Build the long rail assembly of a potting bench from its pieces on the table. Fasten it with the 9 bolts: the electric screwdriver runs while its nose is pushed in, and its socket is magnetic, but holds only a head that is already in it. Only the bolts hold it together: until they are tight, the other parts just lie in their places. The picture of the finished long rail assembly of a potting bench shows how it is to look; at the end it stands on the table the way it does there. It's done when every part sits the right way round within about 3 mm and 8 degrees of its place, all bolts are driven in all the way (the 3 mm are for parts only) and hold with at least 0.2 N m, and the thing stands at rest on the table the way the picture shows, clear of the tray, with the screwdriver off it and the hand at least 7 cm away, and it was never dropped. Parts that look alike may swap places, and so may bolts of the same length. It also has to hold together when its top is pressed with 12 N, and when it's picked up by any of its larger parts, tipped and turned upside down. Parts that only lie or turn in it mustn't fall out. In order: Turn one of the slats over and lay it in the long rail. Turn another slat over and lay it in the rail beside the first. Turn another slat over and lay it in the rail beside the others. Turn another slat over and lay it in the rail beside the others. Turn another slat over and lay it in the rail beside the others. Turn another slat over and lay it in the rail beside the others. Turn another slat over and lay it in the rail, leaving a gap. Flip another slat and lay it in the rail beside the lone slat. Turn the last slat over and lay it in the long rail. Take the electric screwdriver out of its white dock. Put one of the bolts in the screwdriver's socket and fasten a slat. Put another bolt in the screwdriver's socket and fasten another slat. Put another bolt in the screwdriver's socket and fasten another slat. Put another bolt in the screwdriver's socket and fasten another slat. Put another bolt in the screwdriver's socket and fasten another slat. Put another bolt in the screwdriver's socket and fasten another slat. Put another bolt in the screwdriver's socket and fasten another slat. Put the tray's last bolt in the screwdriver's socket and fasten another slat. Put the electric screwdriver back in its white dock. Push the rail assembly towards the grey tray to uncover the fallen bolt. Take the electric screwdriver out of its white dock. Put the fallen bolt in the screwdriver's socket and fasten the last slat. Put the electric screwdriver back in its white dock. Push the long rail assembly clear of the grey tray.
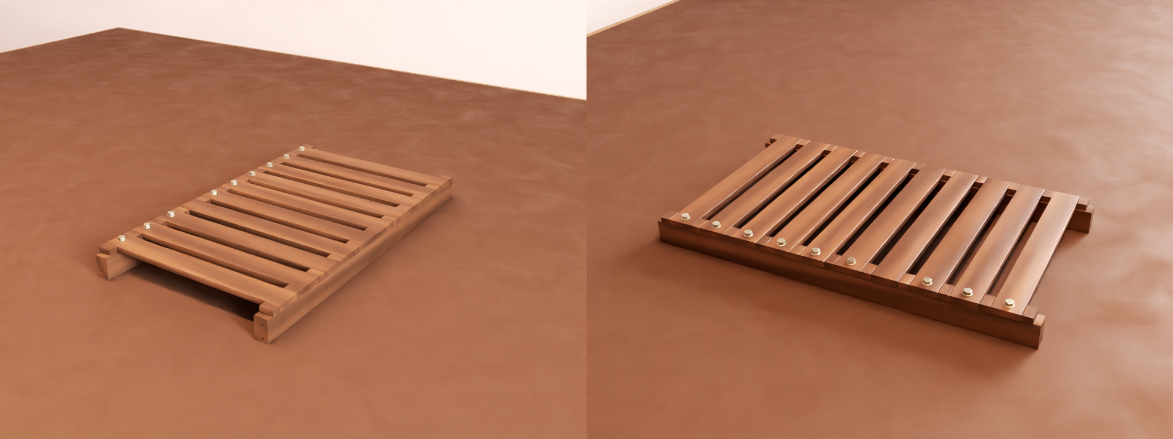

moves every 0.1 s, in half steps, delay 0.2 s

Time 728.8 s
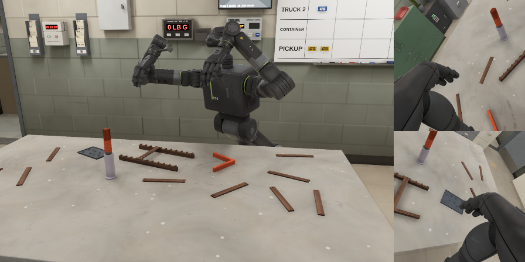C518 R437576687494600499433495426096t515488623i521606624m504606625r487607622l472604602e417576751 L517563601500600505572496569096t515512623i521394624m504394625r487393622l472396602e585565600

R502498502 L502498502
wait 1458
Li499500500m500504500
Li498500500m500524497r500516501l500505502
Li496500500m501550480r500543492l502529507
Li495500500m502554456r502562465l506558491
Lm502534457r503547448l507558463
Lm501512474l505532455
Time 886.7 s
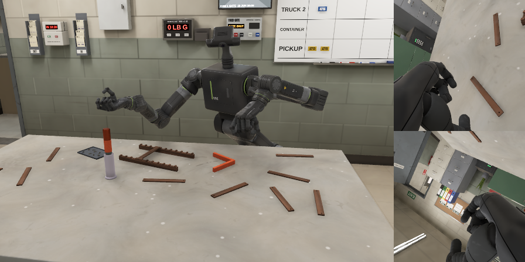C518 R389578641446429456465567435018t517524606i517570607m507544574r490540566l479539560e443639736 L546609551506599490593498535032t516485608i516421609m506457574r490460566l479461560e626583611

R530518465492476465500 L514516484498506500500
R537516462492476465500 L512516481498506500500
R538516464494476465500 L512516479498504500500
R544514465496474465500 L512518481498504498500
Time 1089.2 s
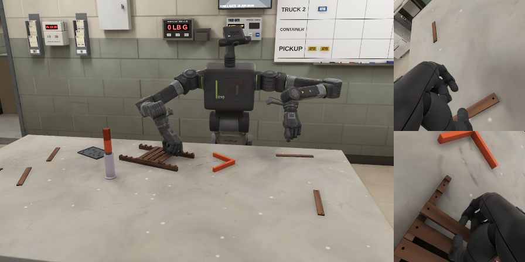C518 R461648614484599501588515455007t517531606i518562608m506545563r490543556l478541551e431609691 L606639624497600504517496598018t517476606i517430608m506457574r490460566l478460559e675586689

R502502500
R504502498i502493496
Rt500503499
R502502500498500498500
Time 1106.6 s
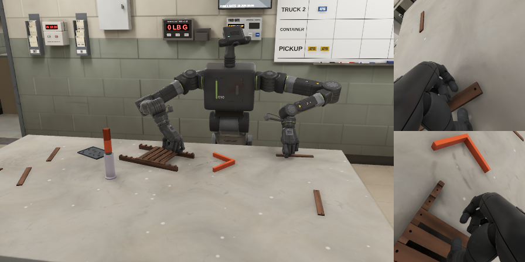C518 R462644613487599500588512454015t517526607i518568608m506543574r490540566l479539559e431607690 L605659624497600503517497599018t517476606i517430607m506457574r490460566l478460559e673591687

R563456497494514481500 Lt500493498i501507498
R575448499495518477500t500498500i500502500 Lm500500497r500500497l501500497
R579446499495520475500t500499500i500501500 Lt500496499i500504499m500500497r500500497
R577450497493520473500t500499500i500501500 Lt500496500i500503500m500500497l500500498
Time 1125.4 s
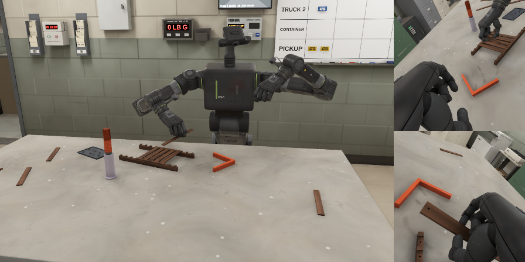C518 R474630616525596492561478424007t517531606i518562608m506545563r490543556l478542551e425611700 L572592618479595522585506553018t517476606i517430607m506456574r490460566l479461559e657582664

R493530493507472527500 L546504505486500482500
R491534493507470525500t500503499 L544502503488500484500
R491540495507470523500 L540500503489500487500
R490542497508472521500 L534502504489500489500
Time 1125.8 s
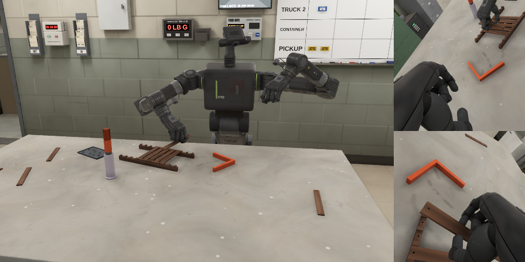C518 R471634614506600499578495437007t517531606i518562608m506545563r490543556l478542551e429608692 L583594618491599513585501552018t517476606i517430607m506456574r490460566l479461559e661581668

R492534497506478517500 L524502505493500491500
R492522497505484513500 L516500502497500494500
L508498501
Rt500504498 L502498502498500498500
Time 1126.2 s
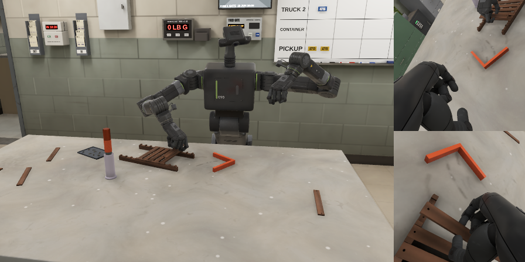C518 R468642612491599504588510454007t517531607i518561608m506545563r490543556l478542551e434607686 L590594618499600506585498552018t517476606i517430607m506456574r490460566l479461559e664581672

R500498502
hold
hold
hold
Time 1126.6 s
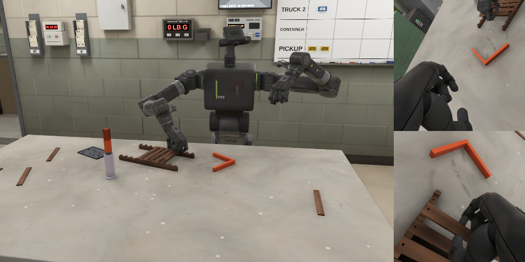C518 R467643611488599505589513457007t517531607i518561608m506545563r490543556l478542551e435607685 L592594618501600505585497552018t517476606i517430607m506456574r490460566l479461559e665581672

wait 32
Rt500504497
hold
hold
hold
hold
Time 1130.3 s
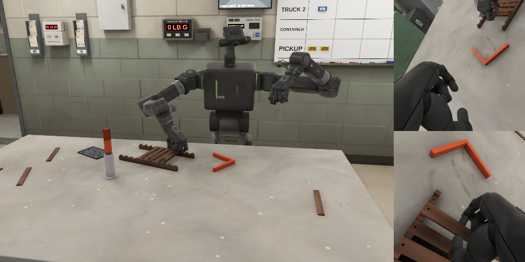C518 R468643611488599505589513457007t517531606i518562608m506545563r490543556l478542551e435607685 L592594618501600505585497552018t517476606i517430607m506456574r490460566l479461559e665581672

hold
Rt500503498
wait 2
R500500502500500502500
R500506502497500506500
R502514500497502508500
R500522502497502510500
R502526502497502510500
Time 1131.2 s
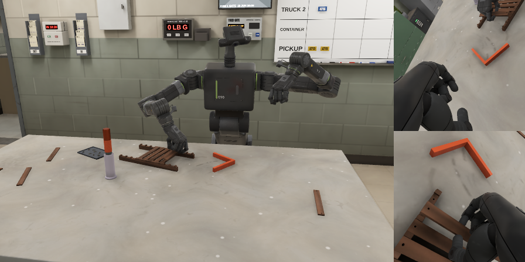C518 R468644611486599505589515457007t517531606i518562608m506545563r490543556l478542551e435607685 L592594618501600505585497552018t517476606i517430607m506456574r490460566l479461559e665581672

R500524502497502506500
R500516502
R500508502
R502502502
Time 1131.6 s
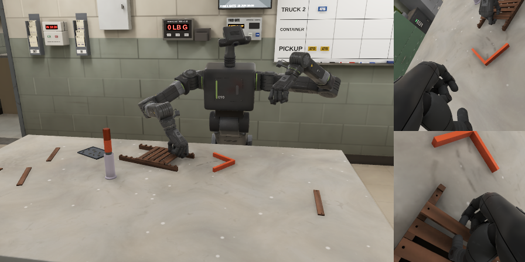C518 R468649611480598503587519455007t517531606i518562608m506545563r490543556l478542551e435609686 L592594618501600505585497552018t517476606i517430607m506456574r490460566l479461559e665581672

R504502500
R504502498
hold
R502500500498500498500
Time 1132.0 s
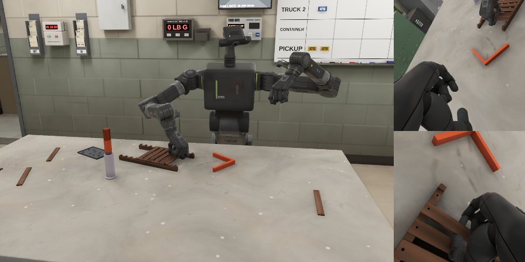C518 R468649611480598503587519455007t517531606i518562608m506545563r490543556l478542551e436609686 L592594618501600505585497552018t517476606i517430607m506456574r490460566l479461559e665581672

R502500500498500496500
R502500500498500496500
R502502500498500496500
R502502500500500496500
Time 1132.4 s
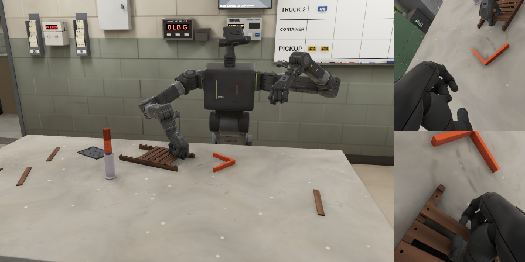C518 R468650611481598502587518455007t517531606i518561608m506545563r490543556l478542551e436610686 L591594618501600505585497552018t517476606i517430607m506456574r490460566l479461559e665581672

R502502500500500496500
hold
R500502498
R500502496
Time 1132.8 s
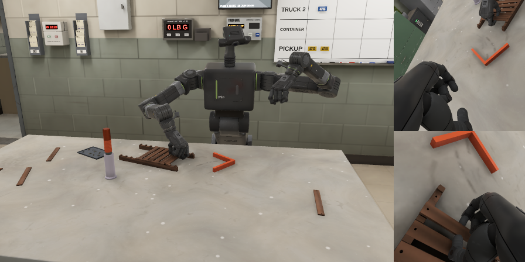C518 R468650611484599502588516455007t517531606i518561608m506545563r490543556l478542551e436610686 L591594618501600505585497552018t517476606i517430607m506456574r490460566l479461559e665581672

R500502498t499503499
R502502500t499502499i501497498m500500501
Rt500500501i500502501r500500501
Rt500499500i499504501
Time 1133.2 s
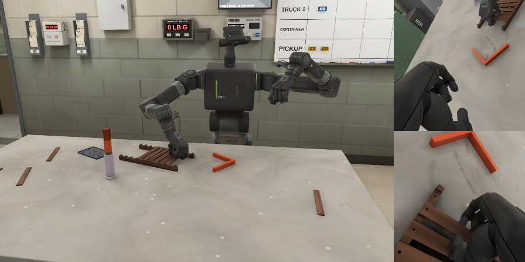C518 R469650610484599502588515455005t518532606i518558607m506545563r490543556l479542551e436610686 L592594618501600505585497552018t517476606i517430607m506456574r490460566l479461559e665581672

Rt500497500i499504501
Rt500496501i499504500
Rt500496501i500504500
R498500504
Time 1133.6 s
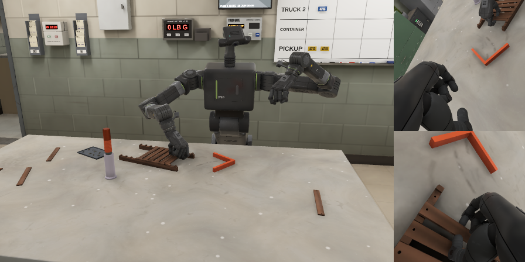C518 R469650610484599502588515455008t518531606i518562608m506545564r490543557l479542551e436610686 L592594618501600505585497552018t517476606i517430607m506456574r490460566l479461559e665581672

Rt500497500
R498498504t500495501i500503500m500499501r500499501l500499502
R500484502i499502500m500499505r500498504l500498504
R500470502t499495502m500500506r500497507l500498505
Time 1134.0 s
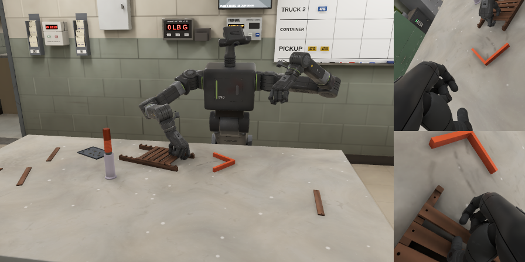C518 R469650610484599502588515455012t518528605i518566608m506545564r490543557l479542551e436610686 L592594618501600505585497552018t517476606i517430607m506456574r490460566l479461559e665581672

R500462502t500500501m500500506r500498506l500498505
R498464504t500502500m500500506r500499505l500499504
R498476502l500500503
hold
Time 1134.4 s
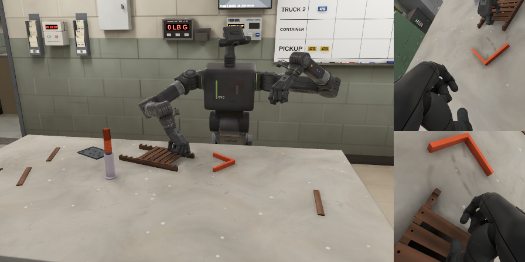C518 R469646610484599502588515455018t517523607i517568608m506544570r490540563l479539556e436608685 L592594618501600505585497552018t517476606i517430607m506456574r490460566l479461559e665581672

Rt500501500
hold
hold
hold
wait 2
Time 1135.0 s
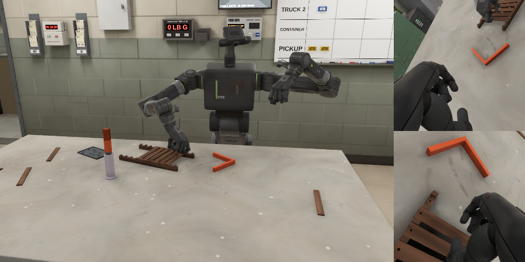C518 R469643610484599502588515455015t517526607i517568608m506544574r490540565l479539559e436607685 L592594618501600505585497552018t517476606i517430607m506456574r490460566l479461559e665581672

hold
hold
Rm500500501
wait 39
R503498510498500496500t500501500
R511498527497500492500t500503499i500497499m500500499l500500499e481506522
R520500551495498487500t500505498i501495498m500500497r500500497l500500497
R532500574492498479500t500505498i501495498l501500497
R536506585491498475500i500497499m500500497r500500497
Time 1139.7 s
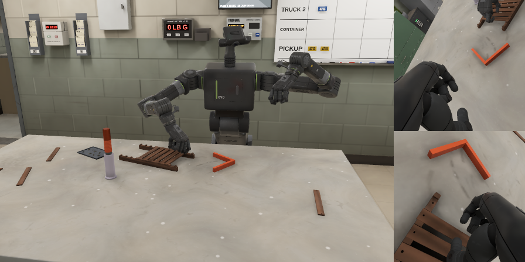C518 R470643612487599501588512455014t517527607i517567607m506544574r490540565l479539559e434608687 L592594618501600505585497552018t517476606i517430607m506456574r490460566l479461559e665581672

R528512572492498479500t500503500i500498500m500500497r500500497l501501498
R519520546495498487500t500503500i500498500m500500497l500500498
R508528519i500497500m500500497r500500497l500500498
R502528502500500498500t501503499i501497500m500500497r500501497l500500498
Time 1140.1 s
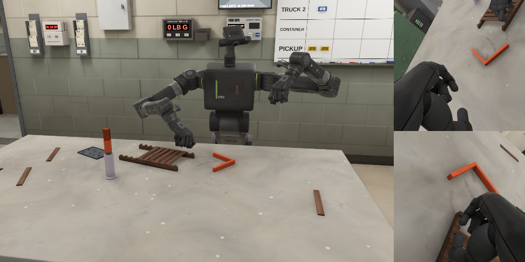C518 R477646627501600495590497456006t517532605i518563606m507544570r490540562l479540556e426614701 L591594618501600505585497552018t517476606i517430607m506456574r490460566l479461559e665581672

R496516496500500498500t501503499i501497500m500500497l500501498
R496504496i500497500m500500497r500501498l500501498
R496498496t500503500i500497500m500500497r500501498
R496498496m500501498l500501499
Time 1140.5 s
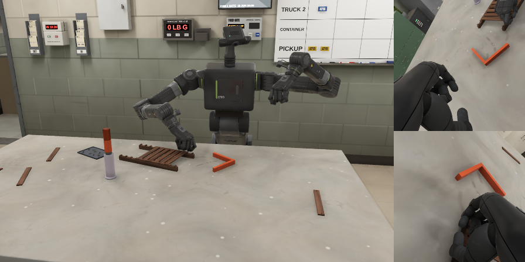C518 R478651629504600495590494456001t518536604i519559606m507544566r490541558l479540553e425616704 L592594618501600505585497552018t517476606i517430607m506456574r490460566l479461559e665581672

R495498493t500503500i500498500m500501498r500501499l500501499
Ri500498500r499501499
R500496502t500502500i500497500r499501499
R503488506t500502499r500501499
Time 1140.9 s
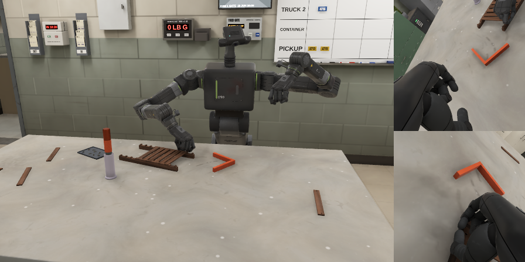C518 R477651628505600495590494456000t518539604i519556606m507545563r490542557l479541551e426616703 L591594618501600505585497552018t517476606i517430607m506456574r490460566l479461559e665581672

R503474508t500503499i501497499
R495464495t500502500i500499500m500500501r500501500
R482464466t500499501i500501500m500499505r500498502l501499503
R469472438t500493502i499506501m500501507r500498506l501498507
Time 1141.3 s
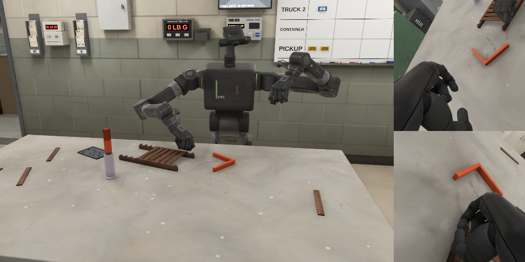C518 R477648628504600495590494456000t518541604i519553606m507545562r490543556l479542551e425615702 L591594618501600505585497552018t517476606i517430607m506456574r490460566l479461559e665581672

R459482421t499489501i498511501m500499509r500497507l500499505
R459488423t499494501i499506501r500499507l500499503
R469490442t499492502i499507501l500500502
R480492463t499493501i499506500m500500502
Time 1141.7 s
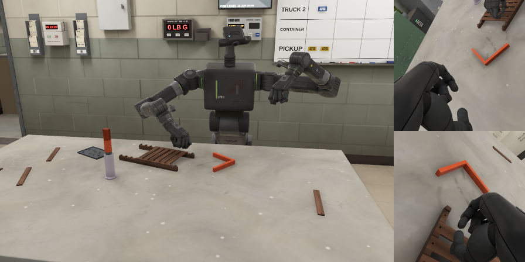C518 R472643616505600495590493456002t518535605i518559607m507545570r490540561l479540556e429612695 L592594618501600505585497552018t517476606i517430607m506456574r490460566l479461559e665581672

R492494485t500494500l500500502
Rr500500501
hold
R498500502
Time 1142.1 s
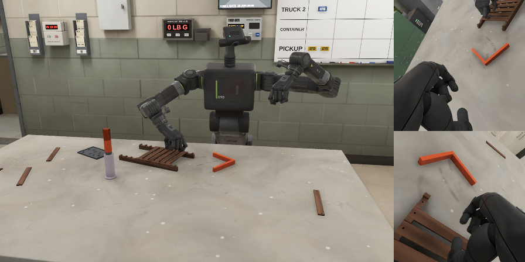C518 R467642607505600495590493456014t517526607i517568607m507544574r490540565l479540558e434610688 L592594618501600505585497552018t517476606i517430607m506456574r490460566l479461559e665581672

hold
hold
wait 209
R499492506500502500500e494492501 L506502497
R497480512500504500500 L520514486498504500500
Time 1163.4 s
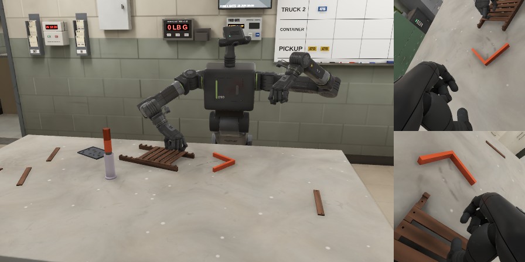C518 R467642607504600495590494456015t517526606i517568607m507544574r490540566l479540559e433610688 L592594618501600505585497552018t517476606i517430607m506456574r490460566l479461559e665581672

R493464523500508500500 L536528472494506497500
R492448535500514500500 L553544458492508497500
R491434545500518500500t500499500 L566556449490510497500
R492428549500520500500 L571560446491512495500e514514522
